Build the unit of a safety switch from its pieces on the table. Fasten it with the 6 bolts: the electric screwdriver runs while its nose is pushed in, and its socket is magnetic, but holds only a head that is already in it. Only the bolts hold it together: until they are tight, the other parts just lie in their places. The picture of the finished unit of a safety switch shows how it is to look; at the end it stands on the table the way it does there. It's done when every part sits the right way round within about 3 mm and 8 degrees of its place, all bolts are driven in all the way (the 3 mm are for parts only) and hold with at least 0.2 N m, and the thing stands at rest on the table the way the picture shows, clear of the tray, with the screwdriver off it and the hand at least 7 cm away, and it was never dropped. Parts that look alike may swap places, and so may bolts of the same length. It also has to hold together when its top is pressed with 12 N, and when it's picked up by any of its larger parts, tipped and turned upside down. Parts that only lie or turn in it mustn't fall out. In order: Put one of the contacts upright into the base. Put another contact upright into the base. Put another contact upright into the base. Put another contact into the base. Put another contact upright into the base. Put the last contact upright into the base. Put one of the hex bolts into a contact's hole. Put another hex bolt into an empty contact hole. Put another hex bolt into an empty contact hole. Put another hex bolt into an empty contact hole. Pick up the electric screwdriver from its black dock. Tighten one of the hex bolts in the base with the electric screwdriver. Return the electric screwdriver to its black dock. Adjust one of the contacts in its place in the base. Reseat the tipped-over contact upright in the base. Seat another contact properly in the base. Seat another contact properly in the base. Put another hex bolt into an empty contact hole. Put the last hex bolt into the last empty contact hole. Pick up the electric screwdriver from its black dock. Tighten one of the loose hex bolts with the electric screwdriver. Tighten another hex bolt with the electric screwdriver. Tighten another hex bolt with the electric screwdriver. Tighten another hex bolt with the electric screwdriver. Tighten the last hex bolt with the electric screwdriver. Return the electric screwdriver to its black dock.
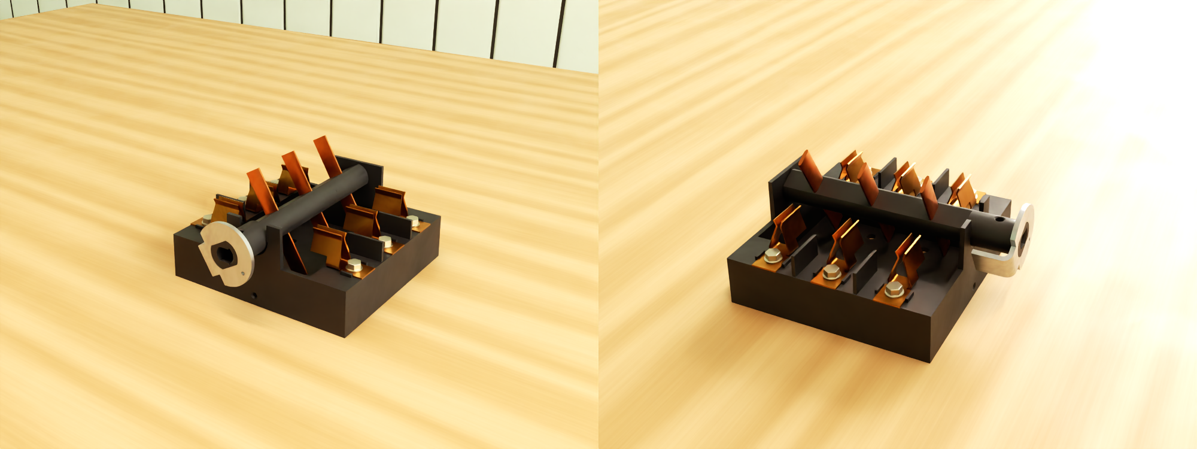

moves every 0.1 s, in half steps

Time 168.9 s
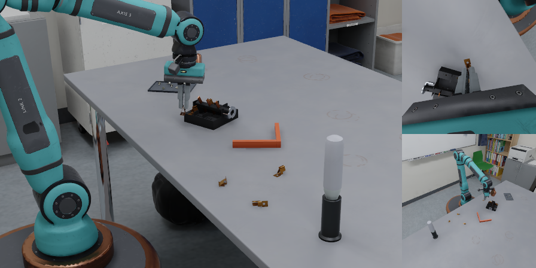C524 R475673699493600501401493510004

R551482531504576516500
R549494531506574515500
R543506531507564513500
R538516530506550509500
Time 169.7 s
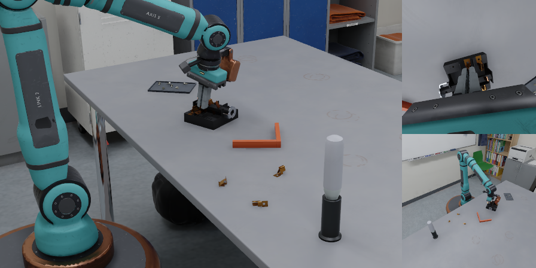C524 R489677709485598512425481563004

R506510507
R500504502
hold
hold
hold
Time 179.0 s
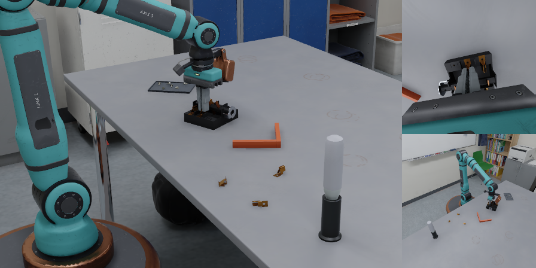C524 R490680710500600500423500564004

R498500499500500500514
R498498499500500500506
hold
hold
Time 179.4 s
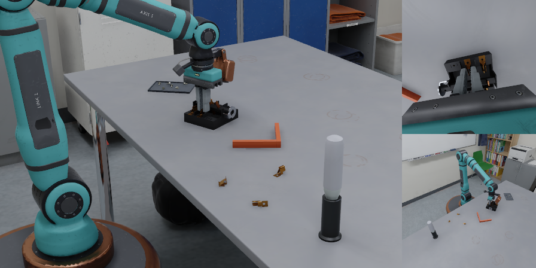C524 R490680709500600500423500564010

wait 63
R498496499
R498490499
R500478498
R503460495
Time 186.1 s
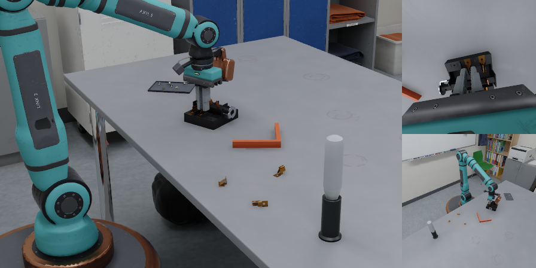C524 R490679709500600500423500564010

R507444486
R515434468500502500500
R525436449500504500500
R538452427500504500500
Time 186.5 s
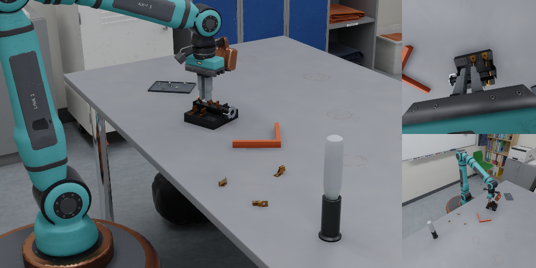C524 R492669705500600500423500564010

R548474410500504500500
R553494398500506500500
R556506394498506500504
R556512392498506500500
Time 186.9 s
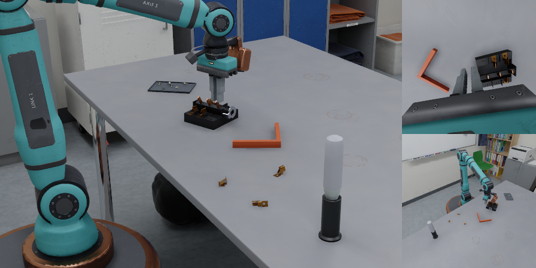C524 R501666689499600501425499567014

R557512389
R557512389500506498500
R557512389500506498500
R555512390498506499500
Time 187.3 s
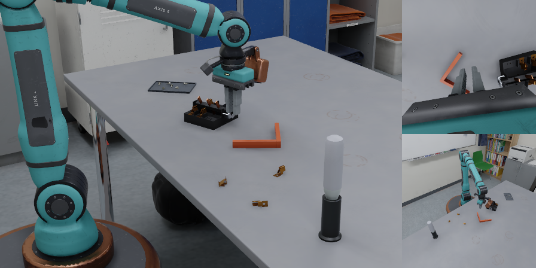C524 R510668673499600501427499569014

R557514389498506499500
R557514389
R560516391498506500500
R558514393498506500500
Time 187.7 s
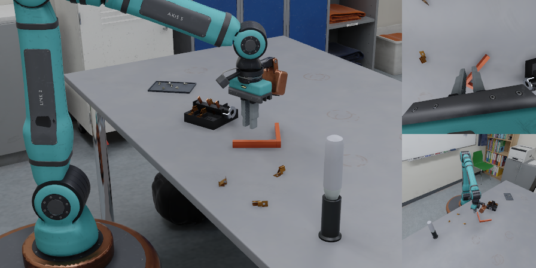C524 R520671654500600501430499571014

R557516397
R558520399498504499500
R556526402500504498500
R550534410500506498500
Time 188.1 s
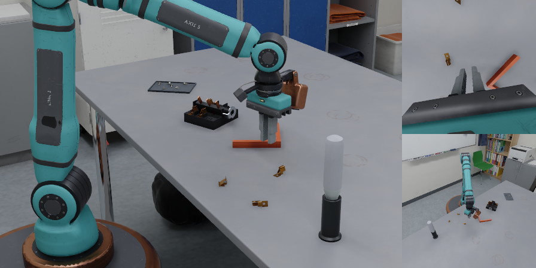C524 R532675635499600501432499573014

R541536424
R528532446
R516524465
R506512482
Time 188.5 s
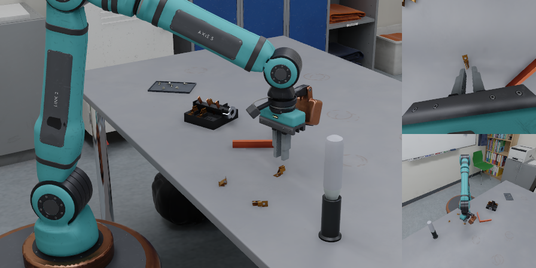C524 R538680624500600501434499575014

hold
hold
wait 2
R498498499500502500500
hold
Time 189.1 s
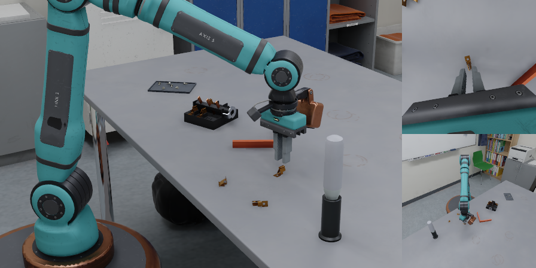C524 R538681623500600501434500575014

hold
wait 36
R498500500
R498506500500498500500
R498514500
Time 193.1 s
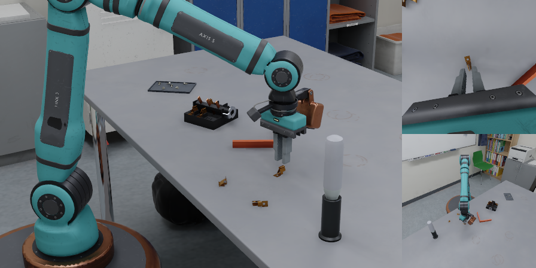C524 R538682623500600501434499575014

R496522499500496500500
R496524499
R496520499
hold
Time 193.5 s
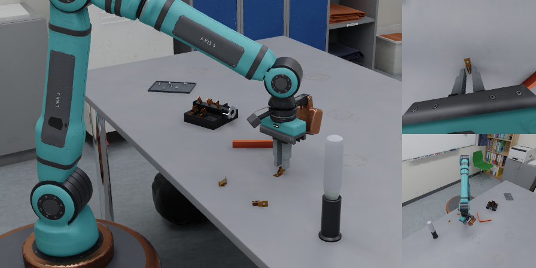C524 R538686623500600501433499574014

R498504500
hold
R498498500500500500497
hold
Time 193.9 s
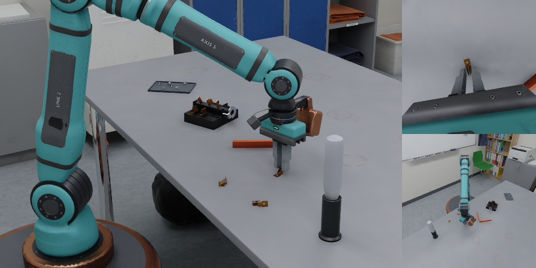C524 R538687623500600501433499574014

R498498499500500500497
hold
R498498499500500500497
hold
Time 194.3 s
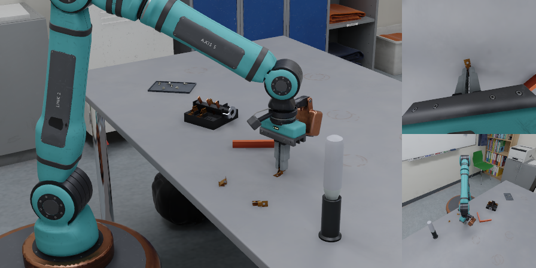C524 R538687623500600500433499574004

hold
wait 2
R498496500500500498507
hold
hold
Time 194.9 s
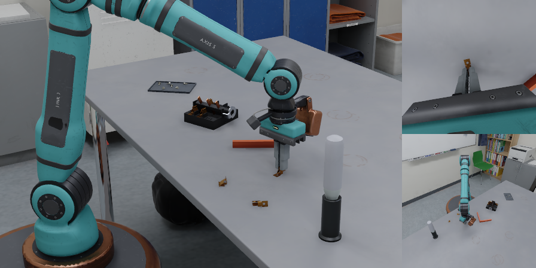C524 R538687623500600500433500574004

hold
R500498498
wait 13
R498492500
R496486501
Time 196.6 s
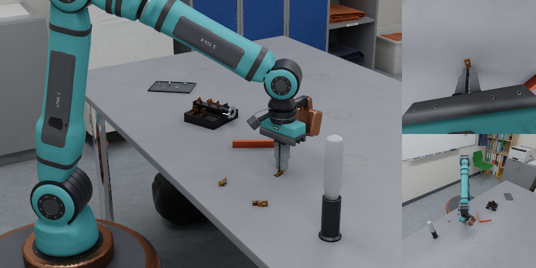C524 R538687623500600500433500574004

R492472508
R484462520502498501500
R473452542
R462450563503496503500
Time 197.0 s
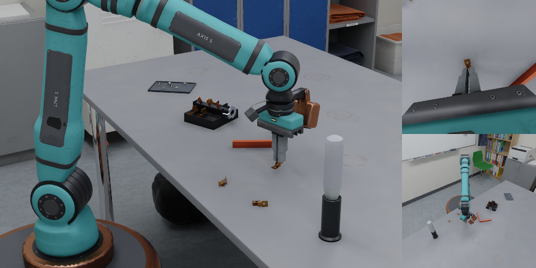C524 R536681626500600501432499573004

R452452582503496505500
R444458592505496505500
R439466597508496506500
R437472598507496504500
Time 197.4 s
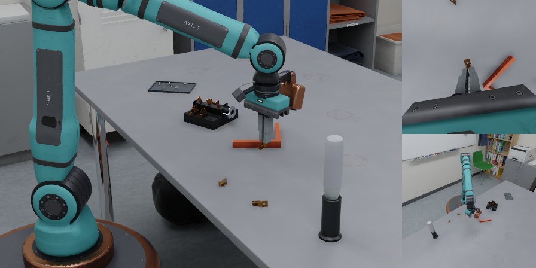C524 R528674641497600503430496572004

R438478600508494506500
R438480602508494506500
R439482603506494507500
R439484603505494505500
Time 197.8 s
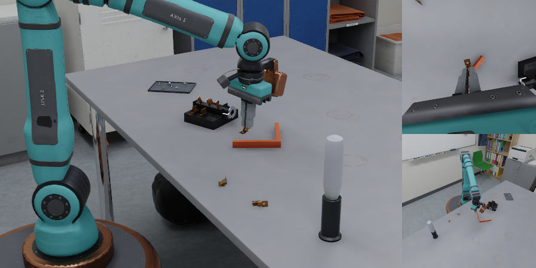C524 R519671656494600506429492569004

R439486603505496505500
R441488603508496506500
R441492603508496506500
R441496603508494506500
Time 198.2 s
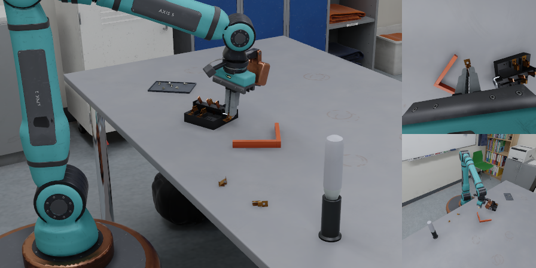C524 R508669674491599508427488567004

R439502603508494506500
R441510603
R451518594505496505500
R463524583505496505500
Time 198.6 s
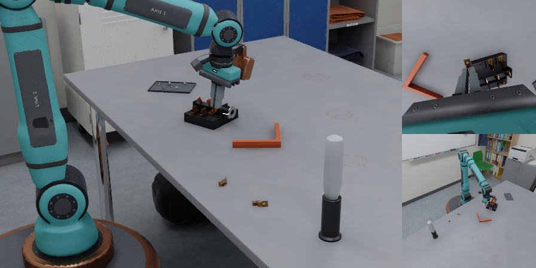C524 R498670693487599510425483564004

R478530563
R492532545
R503528530
R509522518
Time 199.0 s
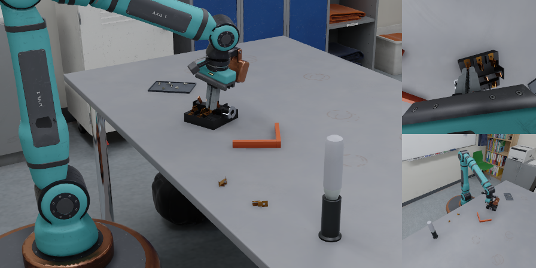C524 R495676703485598512425481563004

R506514509
hold
hold
hold
hold
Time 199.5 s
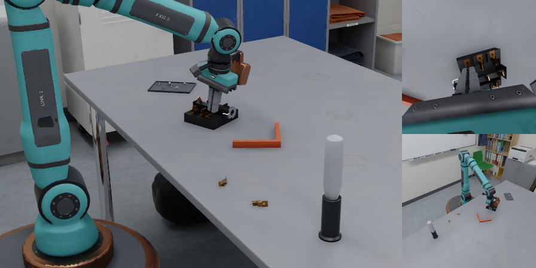C524 R496678704485598512425481563004

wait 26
R498502499
R498504499
R498506499
hold
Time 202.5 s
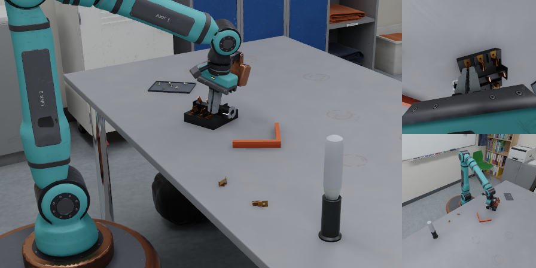C524 R496679704485598512425481563004

R498502500
R498502500
R496502499
R496502499
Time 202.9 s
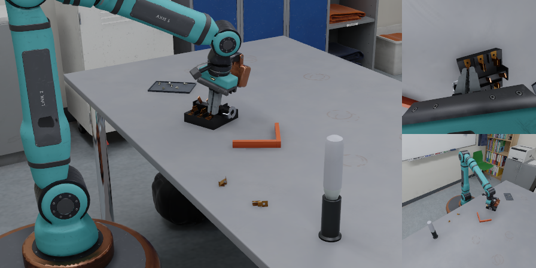C524 R496680704485598512425481563004

R498498499
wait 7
R498498499
hold
R500498498500500498500
R500498498497500497500
R500498498494500491500
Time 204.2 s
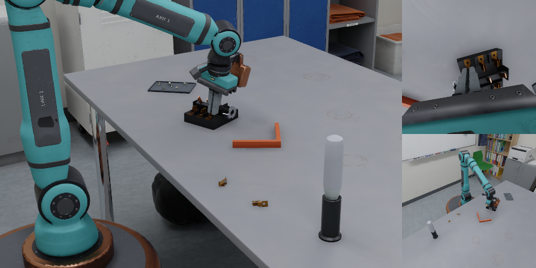C524 R496680703486598512425481563004

R498500500488500484500
R496500501486500483500
R497500503487500482500
R497500503490500486500
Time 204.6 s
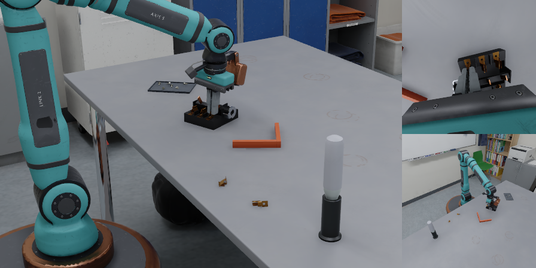C524 R496680704493600505423491564004

R497500503491500488500
hold
hold
hold
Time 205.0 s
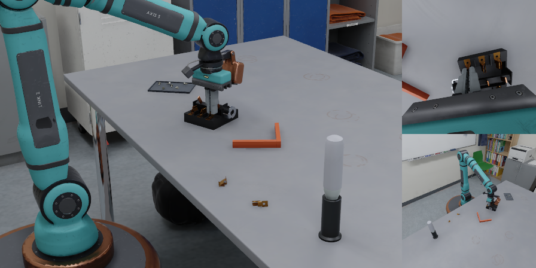C524 R496680704500600500423500564004

hold
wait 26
R498498499500500500514
R498498499500500500506
hold
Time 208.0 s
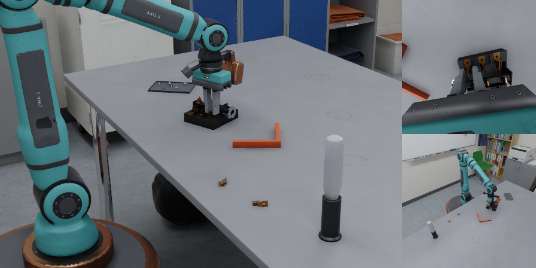C524 R496680704500600500423500564018

R498496499500500500497
hold
R498496499500500500497
hold
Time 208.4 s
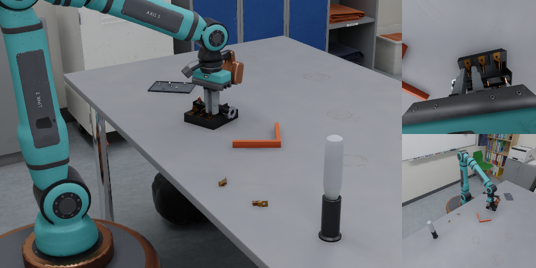C524 R496680704500600500423500564013

R498498499502500500497
hold
hold
R498498500500500500500
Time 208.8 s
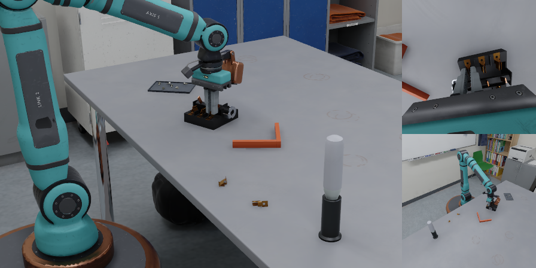C524 R496680704500600500423499564009

hold
hold
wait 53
R498492499
R497482497
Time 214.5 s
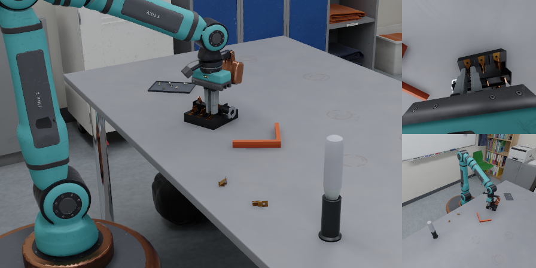C524 R496679704500600500423499564009

R498466492
R501454485498498500505
R506448468497494503500
R510450446495490505500
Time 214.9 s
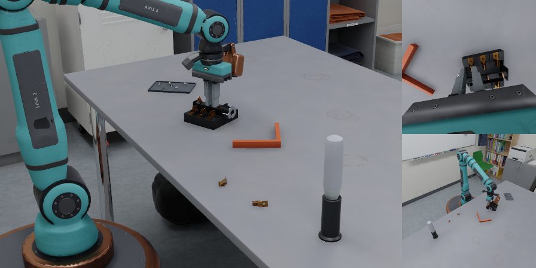C524 R497672701499600499422499562014

R515460420493484506500
R519472401489482507500
R520480388487478507500
R521486382487478507504
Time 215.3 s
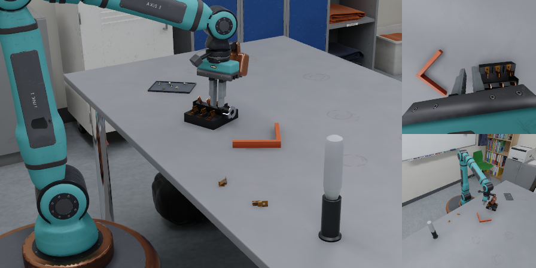C524 R500668687495600495416499555014

R520492378487478507500
R519496376487478507500
R521502375485478506500
R522508377485478506500
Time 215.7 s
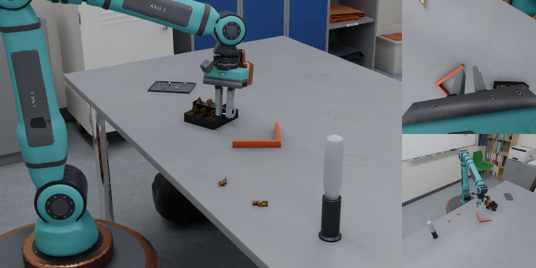C524 R503667666493599488410499543018

R522510377484476504500
R522510379484476504504
R520510380484476504500
R520510380484478504500
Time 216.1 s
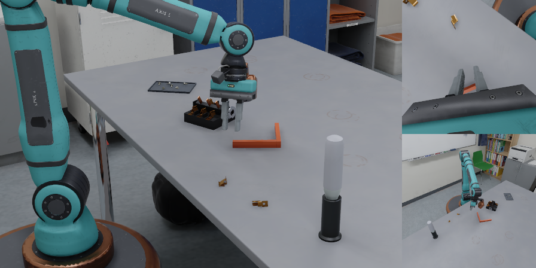C524 R508669643492597478404499529022

R520508378484478504500
R520508378484478502500
R518510378484478502500
R520514378484478502504
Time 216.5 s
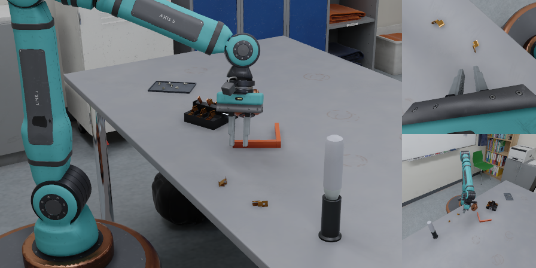C524 R512671622494595469401499517022

R520520380484476502500
R519524382484476502500
R520530386484478500500
R522532388485478499500
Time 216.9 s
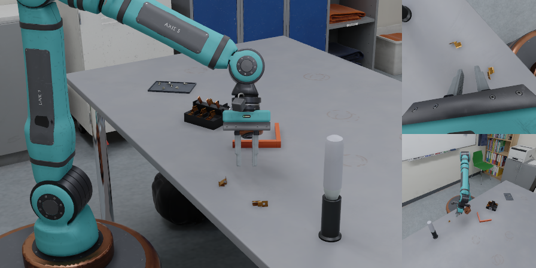C524 R516676602498592461400499503026

R521530392485480499500
R517526401487482499500
R513520425489486498500
R508512449493490498500
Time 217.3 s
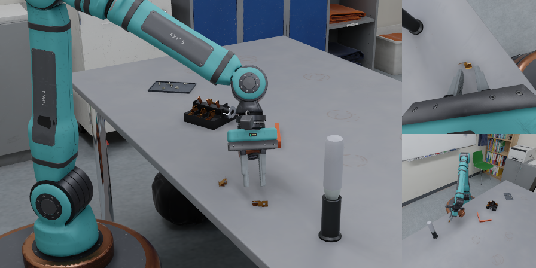C524 R519681586502589455400499493026

R504506472496494499500
R501502487
hold
hold
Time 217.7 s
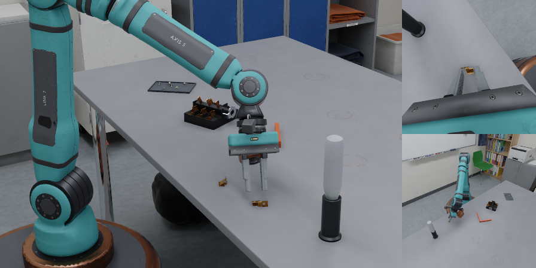C524 R519681584503589454400500492026

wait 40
R498502499
R498510499
R498524499
R498536499
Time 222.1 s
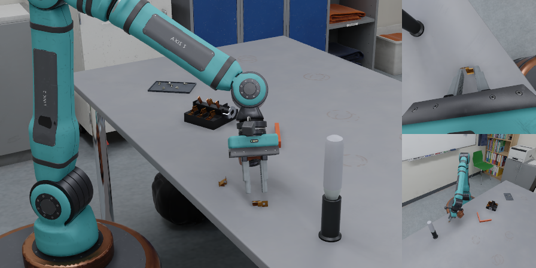C524 R519683584504589454400500492026

R498536499
R498526499
R496514501
R496506501
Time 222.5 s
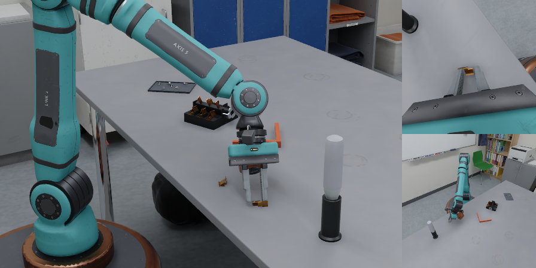C524 R519688584504589454400500492026

hold
R498500499500500500497
R498498499
R498498499500500500497
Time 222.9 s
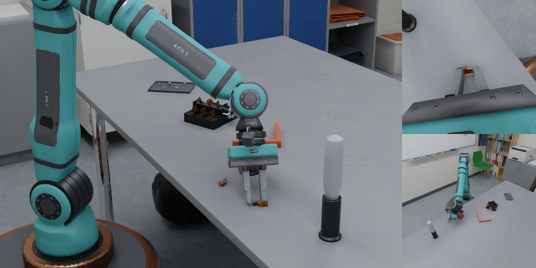C524 R519689584504589454400500492023

R498498499500500500497
R498498499500500500497
R498498499500500500497
R498498500500500500497
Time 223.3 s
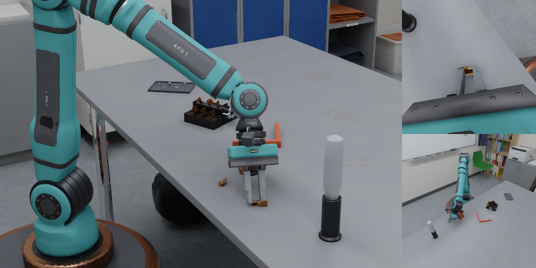C524 R519689584504589454400500491018

hold
R498498500500500500497
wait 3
R498498499500500498497
hold
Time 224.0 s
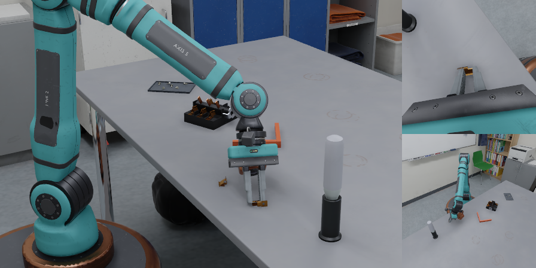C524 R519689584504589454400500492018

hold
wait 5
R498496500
R499488502502500500500
R500478508504506501500
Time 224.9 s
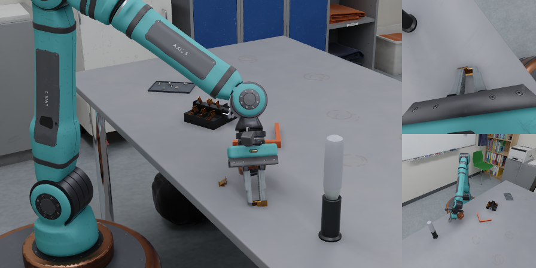C524 R519689584504589454400500492018

R503468520508516500500
R505464538513530501500
R506466560520546499500
R509468578526558496500
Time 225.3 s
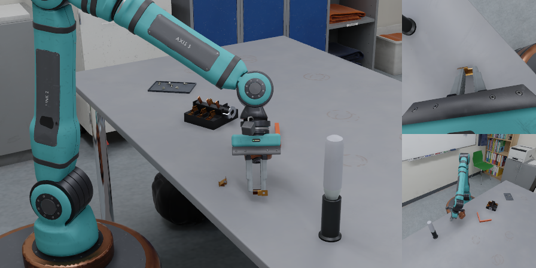C524 R520683590497591460400500507018

R509474588529568493500
R509478595531572490500
R509478597530574487500
R510480599529574485500
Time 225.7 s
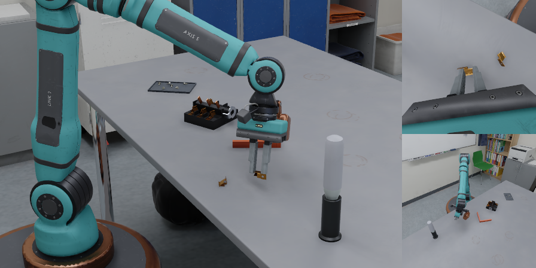C524 R522679605489597478411500546018

R508480599528574481500
R508484601525574477500
R508490601522574474500
R510494600520574472500
